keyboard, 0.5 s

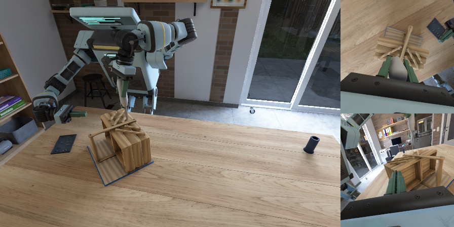R -452 521 803, 100 4 4, 4 0 -100, 2. L -207 346 699, -20 97 -16, -61 0 79, 33. Base. Camera 1468, 0 54 84, 100 0 0

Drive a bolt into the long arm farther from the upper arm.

R> d3 r1 l1 z2 L> a3 w1 x33
